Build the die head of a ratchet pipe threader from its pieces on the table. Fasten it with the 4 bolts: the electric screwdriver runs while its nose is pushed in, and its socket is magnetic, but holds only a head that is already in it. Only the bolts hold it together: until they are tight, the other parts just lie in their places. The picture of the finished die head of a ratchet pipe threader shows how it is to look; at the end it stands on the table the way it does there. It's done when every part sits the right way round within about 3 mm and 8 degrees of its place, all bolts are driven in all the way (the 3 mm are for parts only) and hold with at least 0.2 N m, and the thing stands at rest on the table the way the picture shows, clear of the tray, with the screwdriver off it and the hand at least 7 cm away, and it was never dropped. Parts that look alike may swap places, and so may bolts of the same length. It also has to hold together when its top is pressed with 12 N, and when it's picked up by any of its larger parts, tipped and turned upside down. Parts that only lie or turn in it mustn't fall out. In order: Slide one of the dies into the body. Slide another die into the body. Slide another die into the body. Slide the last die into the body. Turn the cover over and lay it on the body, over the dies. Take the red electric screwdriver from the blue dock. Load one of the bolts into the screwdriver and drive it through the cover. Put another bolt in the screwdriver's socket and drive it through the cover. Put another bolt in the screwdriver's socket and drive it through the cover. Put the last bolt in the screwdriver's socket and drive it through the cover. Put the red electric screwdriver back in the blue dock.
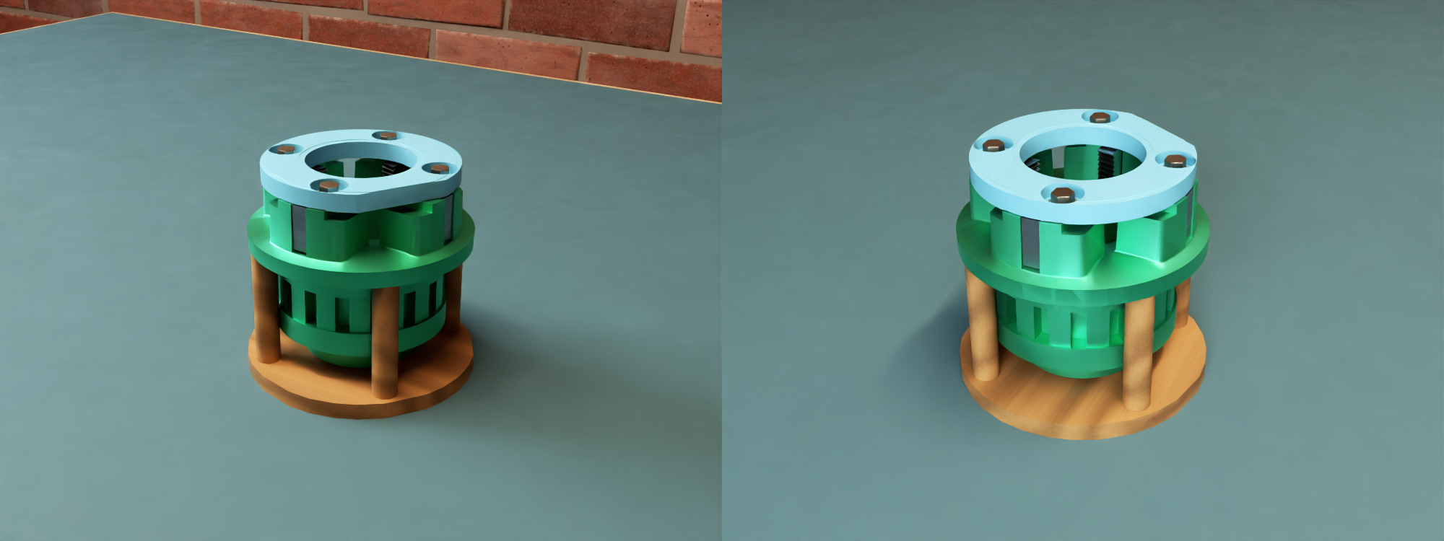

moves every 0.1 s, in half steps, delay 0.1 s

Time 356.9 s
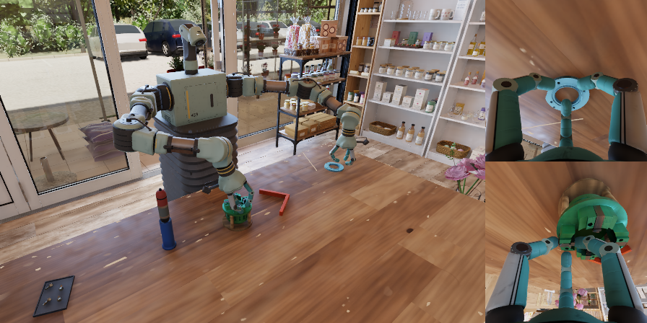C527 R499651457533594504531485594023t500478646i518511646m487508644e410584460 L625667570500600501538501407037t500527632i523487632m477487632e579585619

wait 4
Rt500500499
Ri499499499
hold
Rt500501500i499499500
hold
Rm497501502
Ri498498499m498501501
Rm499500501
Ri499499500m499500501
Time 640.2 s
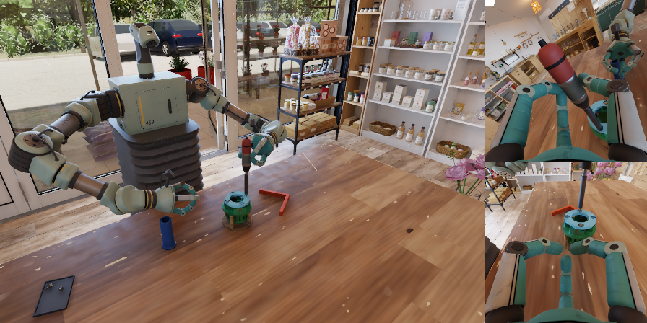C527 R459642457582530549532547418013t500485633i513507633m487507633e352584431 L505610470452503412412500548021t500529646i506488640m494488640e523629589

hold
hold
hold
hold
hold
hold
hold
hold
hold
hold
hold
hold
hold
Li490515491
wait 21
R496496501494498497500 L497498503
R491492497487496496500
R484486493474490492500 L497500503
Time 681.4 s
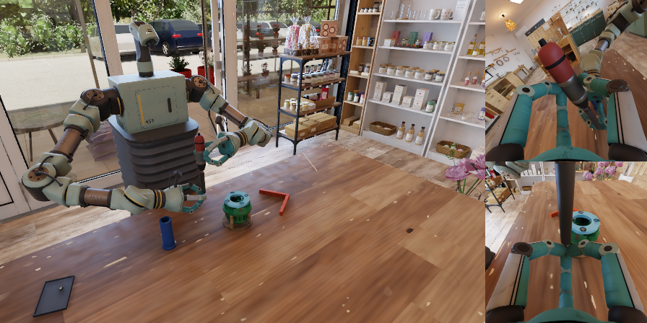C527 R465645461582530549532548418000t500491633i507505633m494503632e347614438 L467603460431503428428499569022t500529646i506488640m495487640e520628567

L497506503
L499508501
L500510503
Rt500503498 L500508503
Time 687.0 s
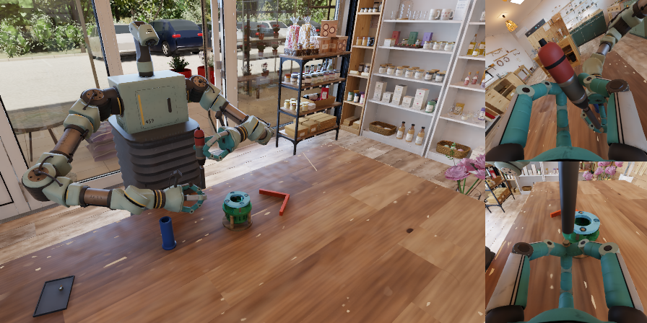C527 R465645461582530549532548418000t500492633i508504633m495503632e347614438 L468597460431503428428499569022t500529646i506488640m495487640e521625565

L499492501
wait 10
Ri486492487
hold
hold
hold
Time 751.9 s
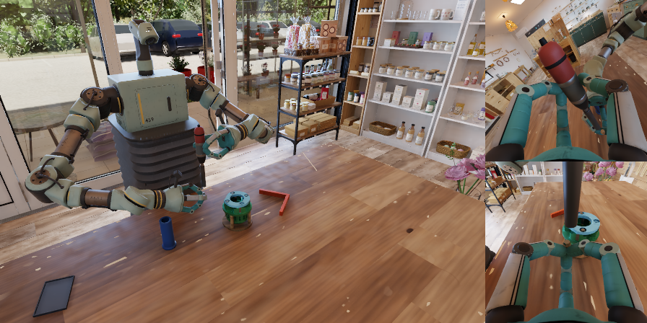C527 R465645461582530550532547418000t500492632i507505633m495503631e347617441 L468596459431502428428499569021t500529647i506488639m495488639e521623564

Rt501507496 L493514507
Rt501507496 L493516507
Rt501507496 L496516504
Rt501507496 L497514503
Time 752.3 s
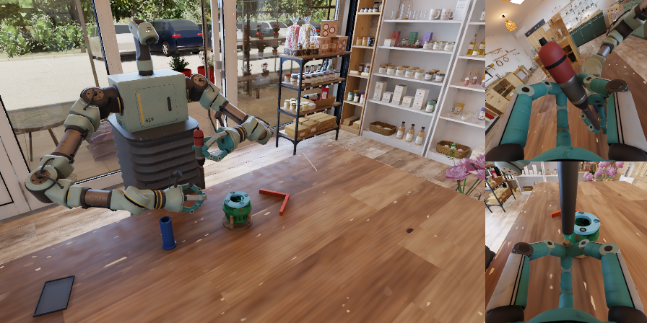C527 R465645461582530550532547418000t500492632i507505633m495503631e347617441 L467598460431502428428499569021t500529647i506488639m495488639e521625565

Rt501507496 L499510501
Rt501507496 L499508501
Rt501507496 L499506501
Rt501507496 L499508501
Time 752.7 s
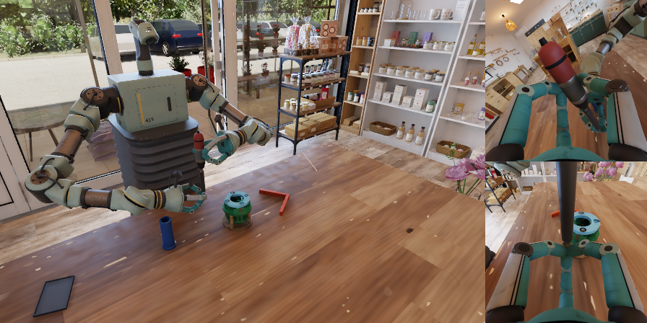C527 R465645461582530550532547418000t500492632i507505633m495503631e347617441 L467601460431502428428499569021t500529647i506488639m495488639e520626566

Rt501507496 L499506501
Rt501507496 L499506501
Rt501507496 L497506503
Rt501507496 L497508503
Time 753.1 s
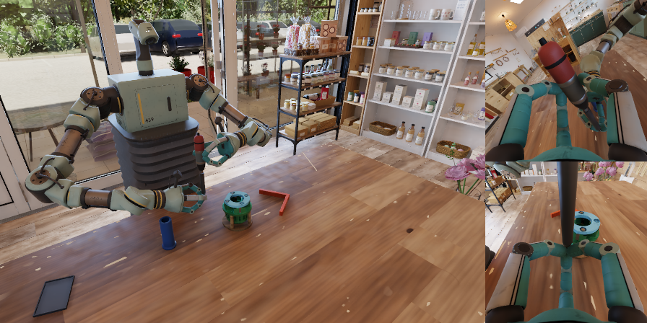C527 R465645461582530550532547418000t500492632i507505633m495503632e347617441 L467603459431502428428499569021t500529647i506488639m495488639e519627566

Rt501507496i486492487 L497510503i485516486
R499492501t501507496 L497510503
Rt501506496 L497510503
Rt501506495 Lm509515492
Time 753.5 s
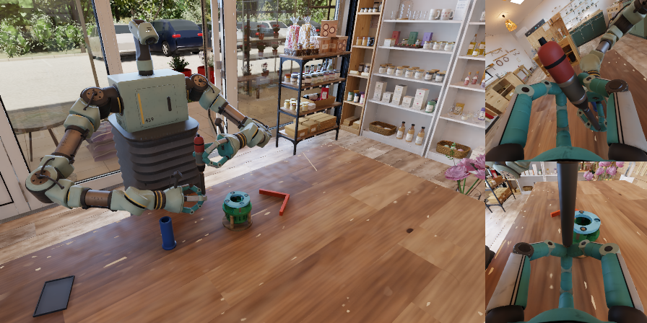C527 R465645461582530550532547418000t500493633i507506633m494504632e347617441 L467604459431502428428499569021t500529647i506488639m496488639e519628567

Rt501506495 L497502503
Rt501504497i490492491m508496494 L497496503
Rt500502498i494494494m505498497 L497492503
Rt500501499i495495495m504499498 L497490503
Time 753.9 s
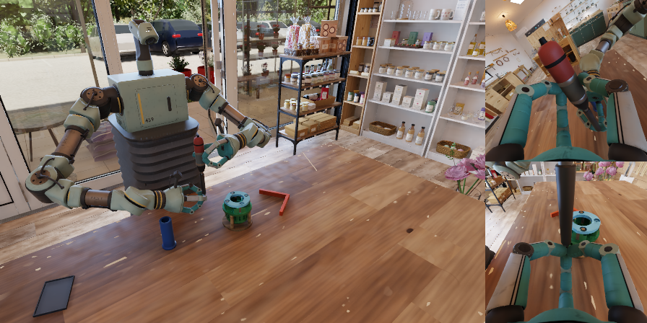C527 R465645461582530550532547418000t500492633i506506633m494503632e347617441 L466604460431502428428499569021t500529647i506488639m496488639e519628567

L497490503500500500500
Ri495494494
Li485517486
Lm510514492
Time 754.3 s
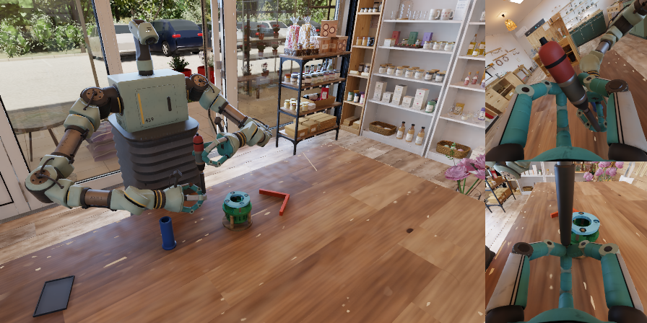C527 R465644460582530550533547418000t500491633i507506633m494504632e347617441 L466603460431502428428499569021t500529647i506488639m495488639e519628566

Rt500503498m504498497
hold
hold
hold
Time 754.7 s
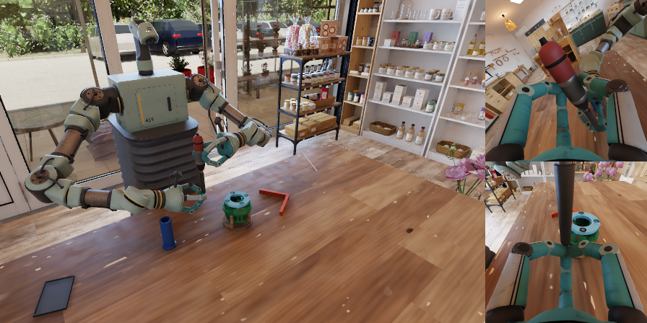C527 R465644461582530550533547418000t500491633i507505633m494503632e347617441 L466603460431502428428499569021t500529647i506488639m495488639e519628566

hold
hold
hold
Li486517486m511513492
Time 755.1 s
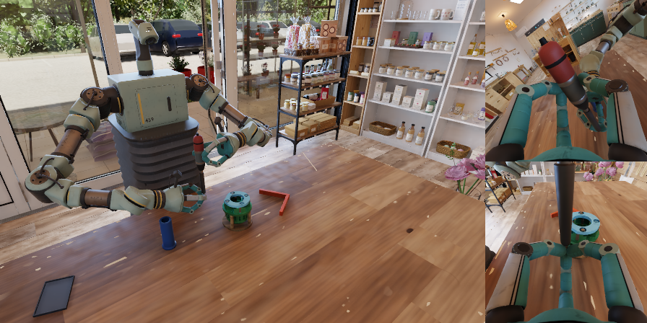C527 R465645461582530550532547418000t500491633i507505633m494503632e347617441 L466603460431502428428499569021t500529647i506488639m495488639e519628566

hold
L499498501
L499502501
L499506501
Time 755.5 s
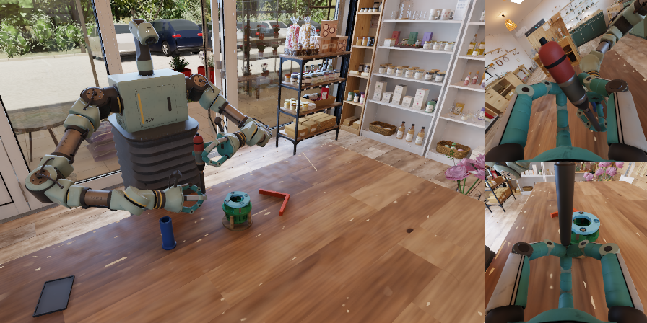C527 R465645461582530550532547418000t500491633i507505633m494503631e347617441 L466603460431502428428499569021t500529647i506488639m495488639e519628566

L499510501
Ri495494495m503498498 L499510501
L500512503m511512492
Rm504498498
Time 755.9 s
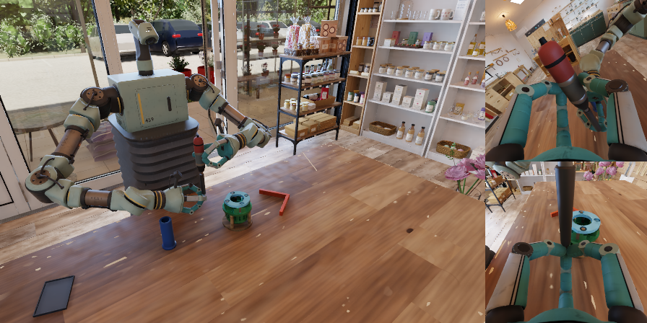C527 R465645461582530550532547418001t500491633i507506633m493504632e347617441 L466604459431502428428499569021t500529647i506488639m496488639e518628567

Rt500504497i494493493m506497496 L499504504
Rm507497496 L497496503
Rt500505496i493492492m508496495 L497490503
Rt500506496m509496494 L497488503
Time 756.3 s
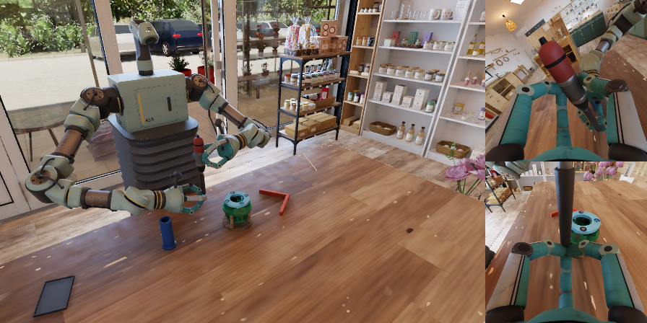C527 R465645461582530550532547418001t500491633i507505633m493504632e347617441 L466604460431502428428499569021t500529647i506488639m496488639e518629567

Ri492491491m509495494 L497488503
Rt500507495i491491490m510495493 L499490501
Ri490491490 L499492501m511511492
Ri489492489 L499494501
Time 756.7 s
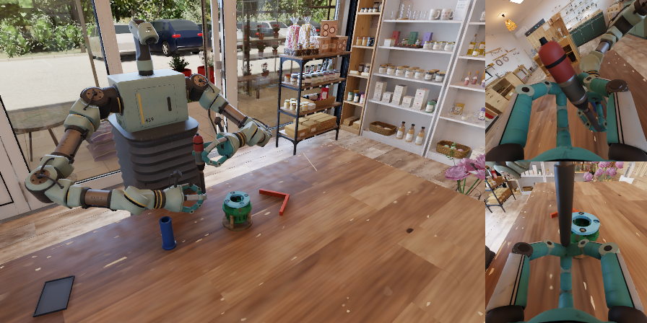C527 R465644461582530550533547418000t500491633i508504633m494503631e347617441 L466603460431502428428499569021t500529647i506488639m496488639e519628566

hold
Li486518486
Ri490493490m508496494
Rt500505497i493494493m506498496 Li486518485
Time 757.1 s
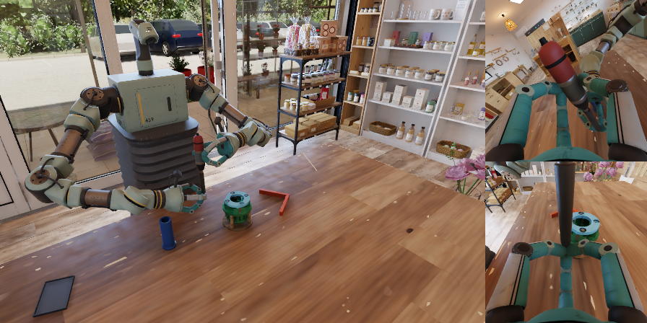C527 R465644460582530550533547418000t500492633i508504633m494503631e347617440 L466603459431502428428499569021t500529647i506488639m496488639e519627566

Rt500503498i495495495m503499498
hold
Rm503498498
hold
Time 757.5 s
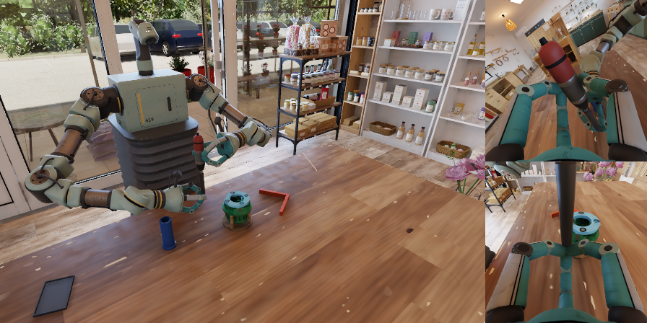C527 R465645461582530550532547418000t500491633i508504633m494503631e347617441 L466603459431502428428499569021t500529647i506488639m496488639e519627566

Lm511510492
hold
L500500503
L500504503
L500508503
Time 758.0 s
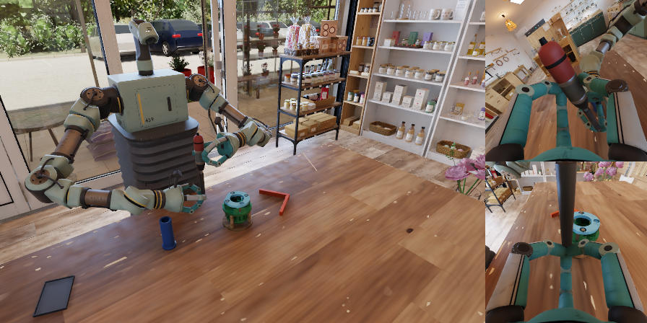C527 R465645461582530550532547418000t500491633i508504633m494503632e347617441 L466603460431502428428499569021t500529647i506488639m496488639e519628566

L499510504m509515491
L497510503
Ri494495494 L497510503
L499508501
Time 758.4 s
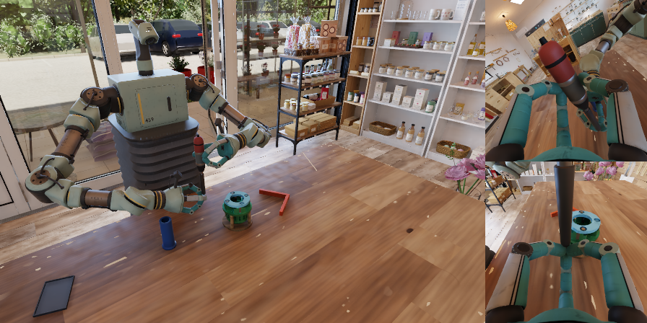C527 R465645461582530550532547418001t500491633i507505633m493504632e347617441 L466604460431502428428499569020t500529647i506489639m496488639e519628567

L500504503i486518485
Rt500504497i494494493m506497496 L499496501
Ri493494493m507496495 L497488503
Rt500505497i492493492m508496494 L497486503
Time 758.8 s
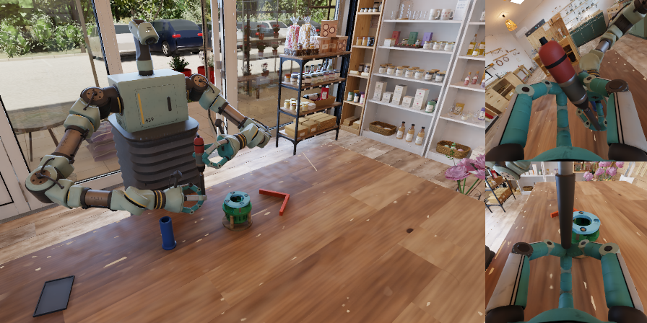C527 R465645461582530550533547418001t500491633i507505633m493504632e347617441 L467604460431502428428499569020t500529647i506489639m496489639e518629567

Rm508495494 L499484504
Rt500506496i491493491m508495493
Ri490493491m508495494 L499488501
Rt500507496i489493490m508495494
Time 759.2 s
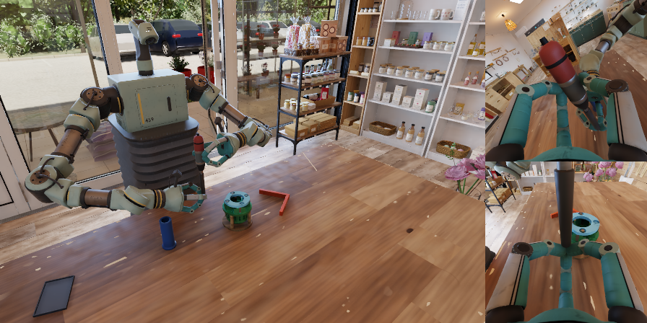C527 R465644460582529550533547418000t500491633i508504633m494503631e347617440 L466603460431502428428499569020t500529647i506489639m495489639e519628567

Rt500507495i488493489m509495493
Rt500508494m509495492
Ri487492488m510494491
Rt500509494
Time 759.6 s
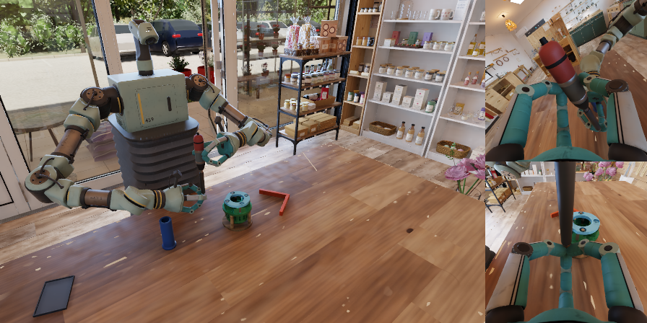C527 R465645460582530550532547418000t500492633i508505633m495503631e347617441 L466602460431502428428499569020t500529647i506489639m495489639e519627566

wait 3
Li487518486
hold
hold
Ri486492487 L497492503
L499486501
L499480501
L501476501
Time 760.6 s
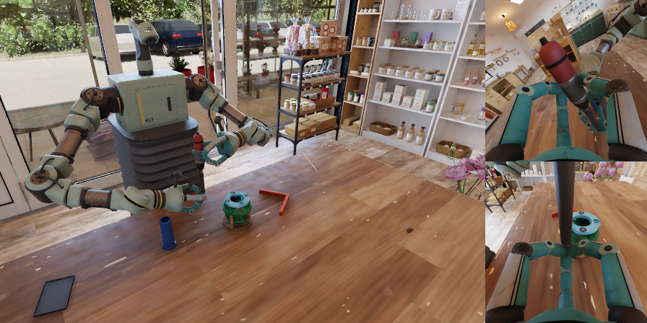C527 R465645461582530550532547418000t500492633i508505633m495503631e347617441 L466602460431502428428499569020t500529647i506489639m495489639e519627566

L503474500
L503474500
L501480499
L499486499
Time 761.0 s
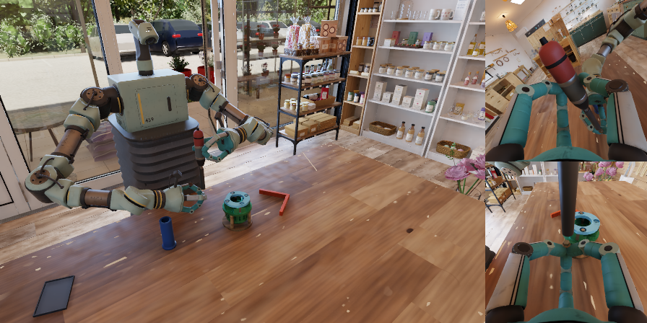C527 R465645461582530550532547418000t500492633i508505633m495503631e347617441 L467598459431502428428499569020t500529647i506489639m495489639e521625565

hold
hold
Rm511494491
hold
hold
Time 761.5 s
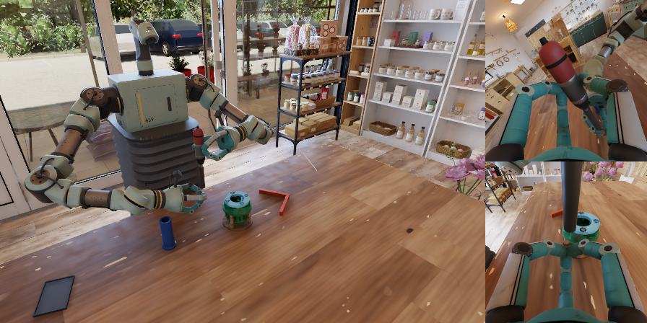C527 R465645461582530550532547418000t500492633i508505633m495503631e347617441 L467597459431502428428499569020t500529647i506489639m495489639e521624564

hold
hold
hold
hold
hold
hold
hold
Rt500508495
hold
hold
Rm511495491
hold
hold
hold
hold
hold
hold
hold
Lt500472487
hold
hold
hold
hold
hold
hold
hold
hold
Li487518487
hold
hold
hold
hold
hold
hold
hold
hold
hold
hold
hold
hold
hold
hold
hold
Rm512496491
hold
hold
hold
hold
hold
hold
hold
hold
Li488518487
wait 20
Rt501507496
Ri485492486
hold
hold
hold
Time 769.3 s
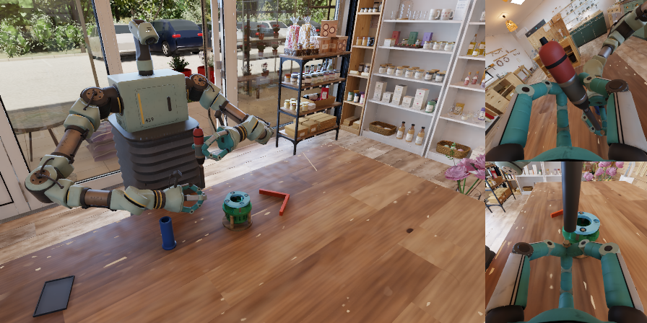C527 R465645461582530550532547418000t500492633i507505633m495504631e347617441 L467597459431502428428499569020t500529647i506489639m495489639e521624564

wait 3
Rt501507496
Rt501507496 L499502504
Rt501507496 L497506506
Rt501507496 L496512507
Rt501507496 L496514507
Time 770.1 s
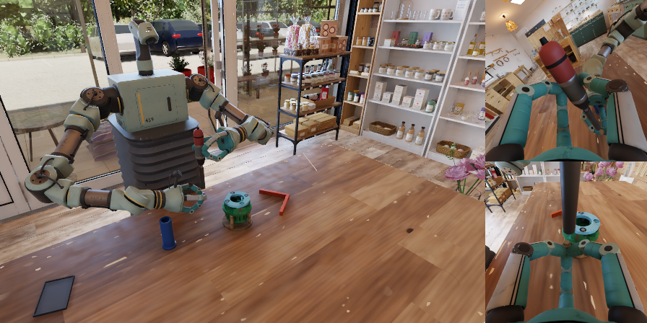C527 R465645461582530550532547418000t500492633i507505633m495504631e347617441 L467598459431502428428499569020t500529647i506489639m495489639e521624565

Rt501507496 L497516506
Rt501507496 L499512504
Rt501507496 L499508501
Rt501507496 L497508503
